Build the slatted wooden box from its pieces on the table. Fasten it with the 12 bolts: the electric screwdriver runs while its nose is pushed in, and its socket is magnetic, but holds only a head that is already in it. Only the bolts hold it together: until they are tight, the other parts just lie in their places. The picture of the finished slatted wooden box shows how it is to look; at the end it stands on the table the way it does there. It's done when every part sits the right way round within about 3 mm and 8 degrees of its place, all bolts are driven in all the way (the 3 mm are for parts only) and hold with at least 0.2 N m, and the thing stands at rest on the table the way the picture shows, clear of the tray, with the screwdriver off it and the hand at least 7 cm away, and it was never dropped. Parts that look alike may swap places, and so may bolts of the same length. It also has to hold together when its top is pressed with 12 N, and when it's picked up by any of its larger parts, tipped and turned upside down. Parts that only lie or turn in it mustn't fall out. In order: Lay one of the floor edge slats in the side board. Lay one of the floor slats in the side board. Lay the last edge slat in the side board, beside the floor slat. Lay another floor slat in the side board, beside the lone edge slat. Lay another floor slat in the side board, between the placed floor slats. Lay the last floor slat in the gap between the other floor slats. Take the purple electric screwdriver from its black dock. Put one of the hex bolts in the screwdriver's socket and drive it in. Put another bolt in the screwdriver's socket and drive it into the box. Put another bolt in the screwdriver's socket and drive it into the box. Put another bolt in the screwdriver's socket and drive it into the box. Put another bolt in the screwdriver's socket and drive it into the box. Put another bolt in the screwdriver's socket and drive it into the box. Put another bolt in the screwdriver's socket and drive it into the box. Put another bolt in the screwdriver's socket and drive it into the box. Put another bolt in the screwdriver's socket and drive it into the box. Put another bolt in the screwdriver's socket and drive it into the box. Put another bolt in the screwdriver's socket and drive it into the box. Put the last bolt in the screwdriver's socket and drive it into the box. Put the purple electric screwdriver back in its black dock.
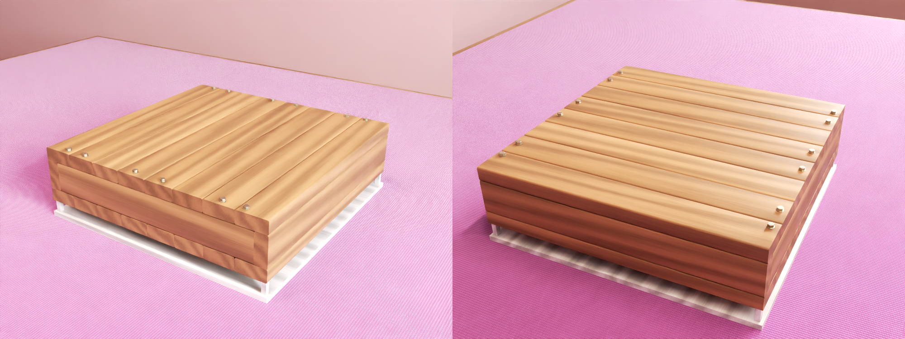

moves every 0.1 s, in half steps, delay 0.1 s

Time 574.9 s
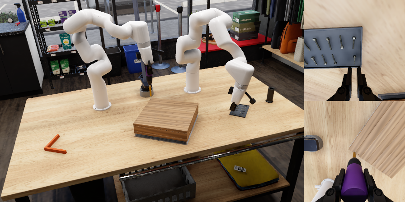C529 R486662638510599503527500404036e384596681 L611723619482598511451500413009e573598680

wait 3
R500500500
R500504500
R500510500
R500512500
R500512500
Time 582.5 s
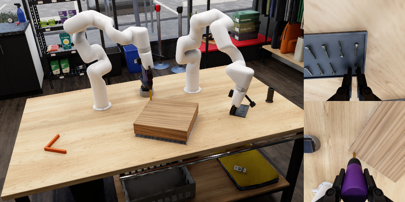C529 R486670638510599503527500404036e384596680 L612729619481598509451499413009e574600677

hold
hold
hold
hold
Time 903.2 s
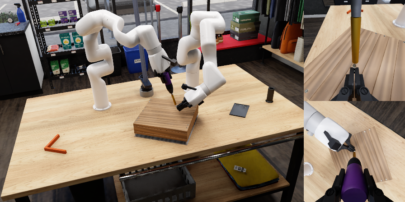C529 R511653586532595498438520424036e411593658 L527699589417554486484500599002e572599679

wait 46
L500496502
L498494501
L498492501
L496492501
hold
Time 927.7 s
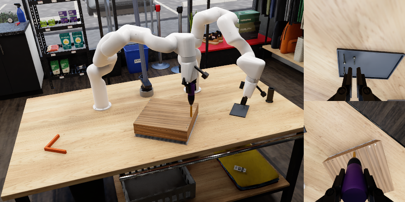C529 R542667580508600494434501425036e443613634 L632723634481598508463500407008e582598686

R498514501
R498514501
R498514501
hold
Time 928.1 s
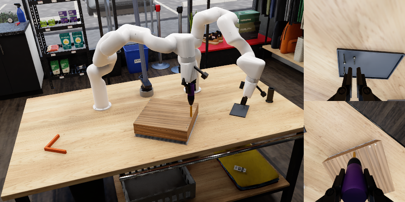C529 R542668581508599494434501425036e443613634 L632723634481598508463500407008e582598686

hold
hold
hold
R498514500
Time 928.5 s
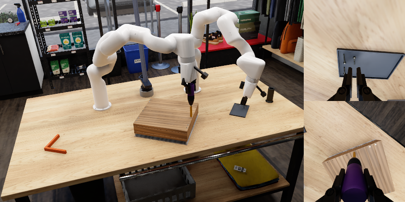C529 R542668581508599493434501425036e442612634 L632723634481598508463500407008e582598686

R498516501
hold
hold
R498516501
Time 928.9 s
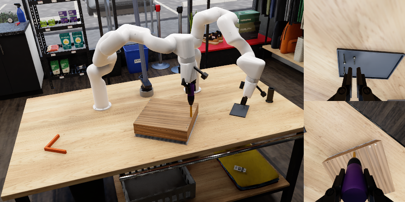C529 R542668581509599493434501425036e442612634 L632723634481598508463500407008e582598686

hold
R500516500
hold
hold
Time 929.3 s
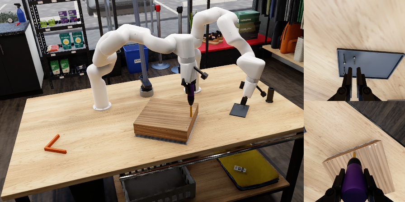C529 R542668580508599494434501425036e442612634 L632723634481598508463500407008e582598686

R498516501
hold
hold
hold
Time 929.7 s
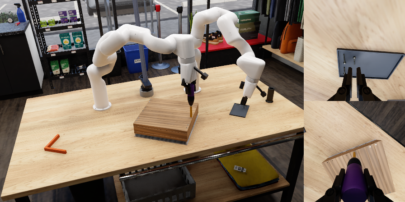C529 R542669581509599493434501425036e442612634 L632723634481598508463500407008e582598686

R498518500
hold
hold
hold
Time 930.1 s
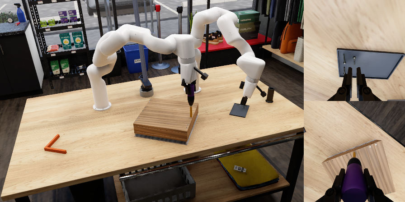C529 R542669580508599494434501425036e442613634 L632723634481598508463500407008e582598686

hold
R498518501
hold
hold
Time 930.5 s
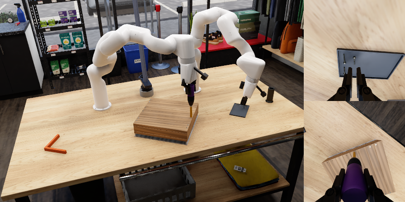C529 R542669580509599494434501425036e442612634 L632723634481598508463500407008e582598686

hold
R498518501
hold
hold
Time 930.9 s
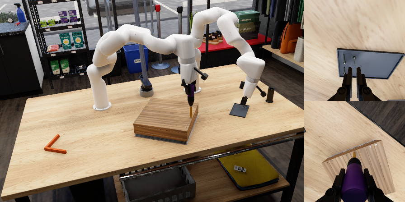C529 R542669580509599494434501425036e442612634 L632723634481598508463500407008e582598686

hold
hold
R498518500
hold
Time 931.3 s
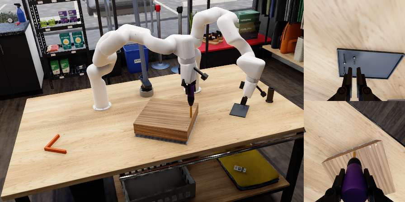C529 R542669581508599493434501425036e442612634 L632723634481598508463500407008e582598686

hold
R498518501
hold
L500502500
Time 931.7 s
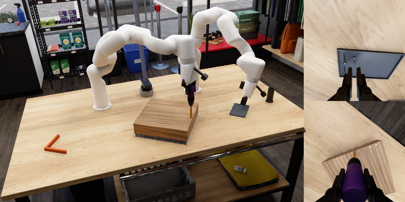C529 R542670580508599494434501425036e442612634 L632723634481598508463500407008e582598686

L498506500500498500500
L498510500
R498518501 L498510500500498500500
L498510500
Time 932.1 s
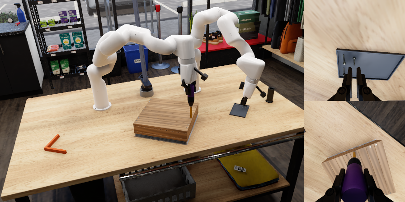C529 R542670580509599494434501425036e442612634 L632724634480598508464500407008e582599685

L498512500500498500500
L500514500
R498518501 L500514500e511504499
L502512500
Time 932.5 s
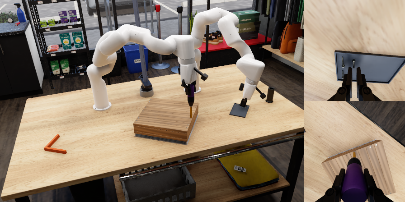C529 R542670581509599493434501425036e442612634 L632726633480598508465500406008e583599684

L501510502
L500510502
L500508502
L500508500
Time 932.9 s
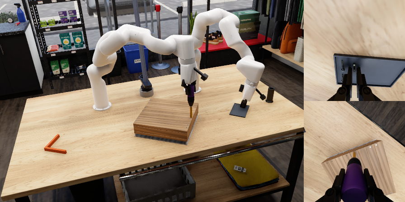C529 R542670581509599493434501425036e442612634 L632728634480598507465500406008e585600684

L500506500
L498506500
L500500500
hold
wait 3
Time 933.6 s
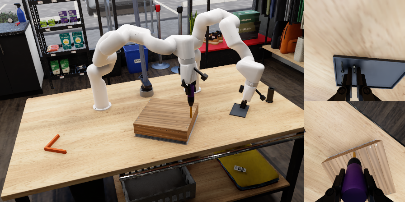C529 R542670581509599493434501425036e442612634 L632729634480598507465500406008e585600684

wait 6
R498514500 L500500500500500500495
R500502500
R500490502
R498478501
R498464500
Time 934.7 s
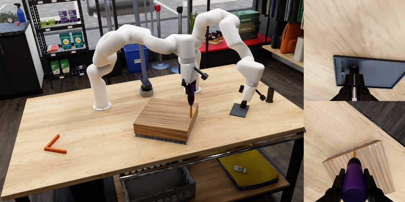C529 R542669580508599494434501425036e442613634 L632729634480598507465500406002e585600684

R498456500
R502470500
R502490500
hold
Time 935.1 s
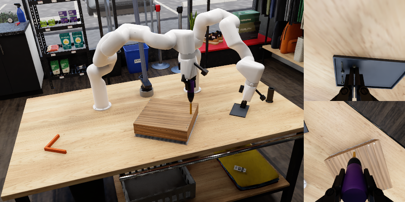C529 R541663581508600494434501425036e444614634 L632729634480598507465500406002e585600684

R500494500
hold
hold
hold
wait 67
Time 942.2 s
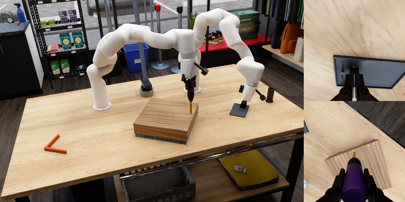C529 R541662580508600494434500425036e444614634 L632729634480598507465500406002e585600684

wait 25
R493496502 L498494500
R483492504501504496500 L498482501
R466484506502510490500 L493466496498506501500
R449478508503514486500 L483458492495512505500
R432476516504516483500 L468460480492524508500
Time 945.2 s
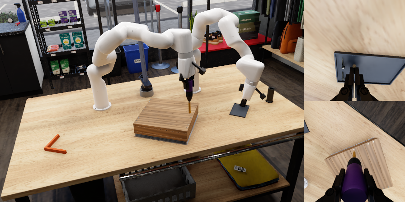C529 R538661581510599494432503427036e439609636 L631726634480598507463499407002e583599685

R418470523507520481500 L452472468486538513500
R413464520507520479500 L438480458483548518500
R418466515507518481500 L436482458481548518500
R433476512505514487500 L436480459479548518500
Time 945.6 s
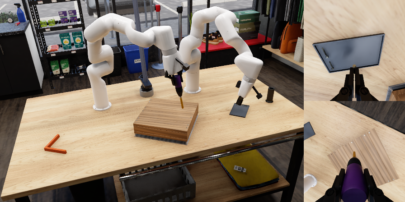C529 R525656584521598496425513436036e420597648 L624720629475597504446490417002e580597688

R455482507504510491500 L435482463477548517500
R472490503503506495500 L432482465475548519500
L434482467475546517500
R498496501 L432482467473548516500
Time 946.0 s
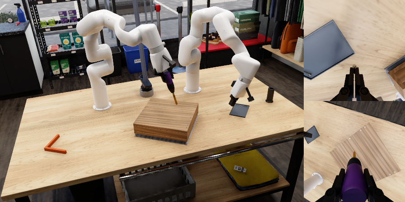C529 R512652586530595496421523443036e412594657 L608715620462593501422468447002e578597688

L430482466471546516500
L431482473471544516500
L430484476469544515500
L427486480468544515500
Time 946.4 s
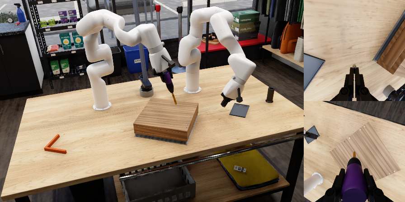C529 R512652587530595497421523444036e411593657 L596712614453588497414454478002e576596688

L427486480468542515500
L427482478466542514500
L430482476464542514500
L430484475464540514500
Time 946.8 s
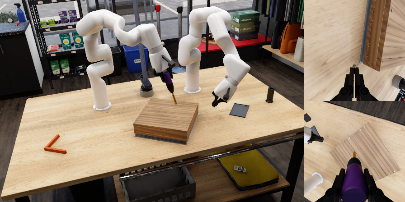C529 R512652587530595497421523444036e411593657 L578708609442581494420444522002e574596688

L429484472462538511500
L427484472460538511500
L431482471460536511500
L435482472460534513500
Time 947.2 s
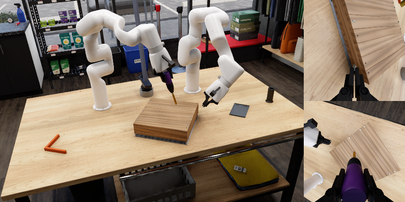C529 R512652587530595497421523444036e411593657 L564705603433574491436450558002e572596688

L432482469456536512500
L435484470456534510500
L435482470456532510500
L437480472456530510500
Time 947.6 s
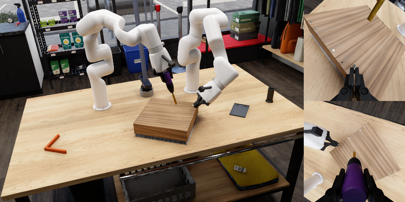C529 R512652587530595497421523444036e411593657 L549701597425565488459467585002e572596685

L434482475456530510500
L433490479463524507500
L439496481472516505500
L448502485484510504500
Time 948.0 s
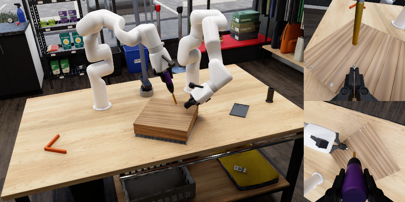C529 R512652587530595497421523444036e411593657 L536698591418556487479493598002e573598682

L462510488493504502500
L475508492
hold
hold
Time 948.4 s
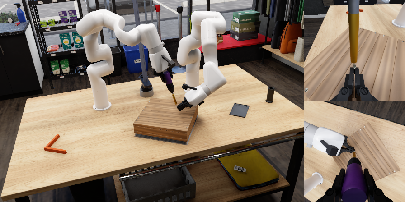C529 R512652587530595497421523444036e411593657 L527699589416553487484500599002e573599679

hold
hold
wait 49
L500498502
L501490502
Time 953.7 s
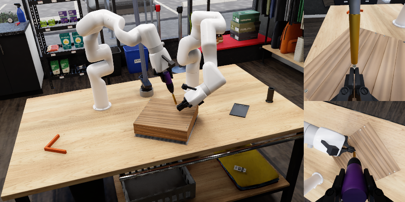C529 R512652587530595497421523444036e411593657 L527699589417553486484500599002e573599679

L501484502
L502484500
L500490500
hold
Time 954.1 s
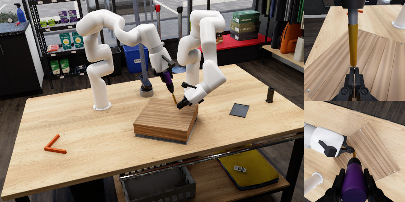C529 R512652587530595497421523444036e411593657 L527696589417553486483500599002e572598681

L499498498
hold
hold
hold
L500498500
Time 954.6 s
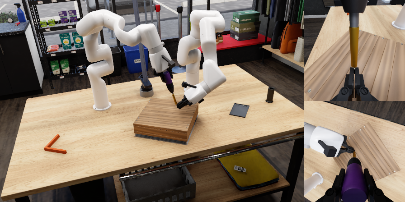C529 R512652587530595497421523444036e411593657 L527696589417553486484500599002e572598681

hold
L500496500
hold
L498496500
hold
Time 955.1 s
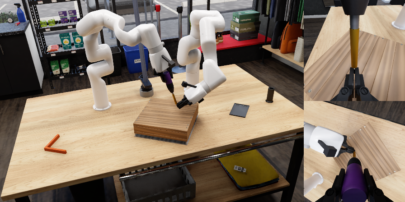C529 R512652587531595497421524444036e411593657 L527695589417553486484500599002e571598681

hold
hold
hold
hold
L500500500
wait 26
L500502500500500500505
hold
hold
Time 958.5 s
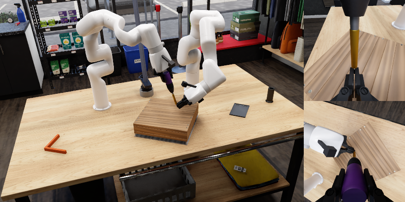C529 R512652587530595497421523444036e411593657 L527695589417554486484500599002e571598681

hold
L502498500
L512496503
L528492505
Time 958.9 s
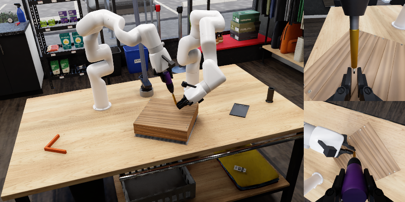C529 R512652587530595497421523444036e411593657 L527695589417553486484500599011e571598681

L545490509
L554488513499500498500
L570496524497502489500
R502498500 L584504535495506480500
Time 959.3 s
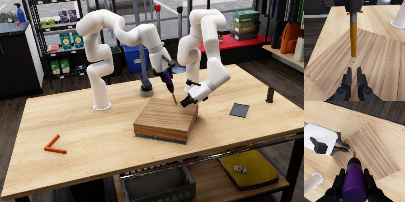C529 R512652587530595497421523444036e411593657 L535694591417554486483500599011e571597684

R515500499500500502500 L589516547493508469500
R531504501499500506500 L588524553493510463500
R552508505499500512500 L590526553491512461500
R573510506498502518500 L596528555491514461503
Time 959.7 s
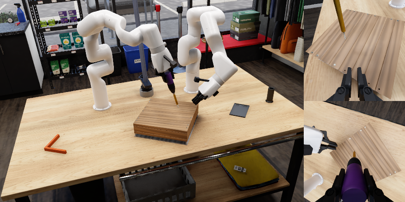C529 R515652587529596496420522444036e413594655 L553696599428568486489508599011e568594691

R591512506497502520500 L597524551493514461503
R602510511495500519500 L599524551494514459503
R599510510495500519500 L602522546494514459503
R584510508496500517500 L601524543496514460495
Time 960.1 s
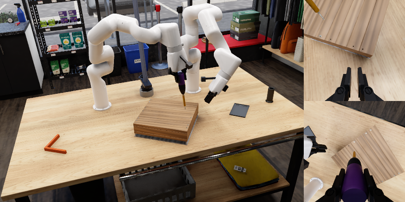C529 R530655588517598495418511444036e430602642 L570701609446583487500515599013e563593699

R554516505497500512500 L601524543497516460500
R528518505499500506500 L598522545497516460500
R510510502 L600522545499516461505
R501506502 L600524545499516461500e489500503
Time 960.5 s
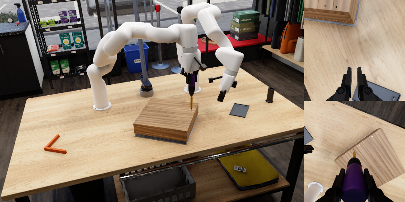C529 R544659590505600493417500444036e446614637 L594706620472595489517516597008e561593702

L602528554502516459500
L596528561502516459500
R500496500 L593524564502516459500
L588524563503514462500
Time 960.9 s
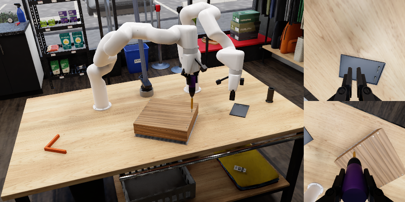C529 R545660590505600493417500444036e445614637 L615711631497600491531510594009e560593703

L563534546503512470500
L539546534501508480500
L515546516
L507536506
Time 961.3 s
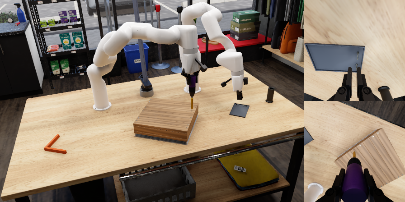C529 R545660590505600493417500444036e445614637 L628718641517598492541501591009e563593701

L500520500
L500508500
hold
hold
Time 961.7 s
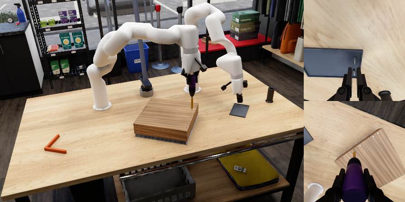C529 R545660590505600493417500444036e446614637 L629723642518598491541500591009e568593699

hold
hold
hold
hold
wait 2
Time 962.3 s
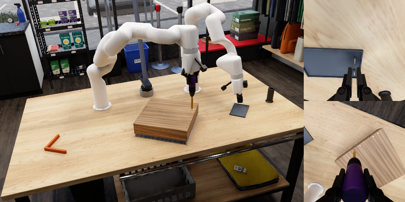C529 R545660590505600493417500444036e446614637 L629723642518598491541500591009e568593699

hold
hold
hold
hold
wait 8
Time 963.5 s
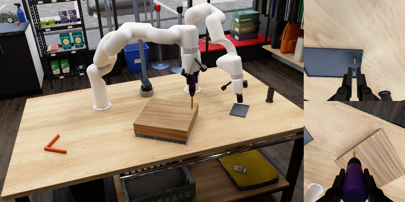C529 R545660590505600493417500444036e446614637 L629723642518598491541500591009e568593699

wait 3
R500500498
R503504497
R503508495
R503508497
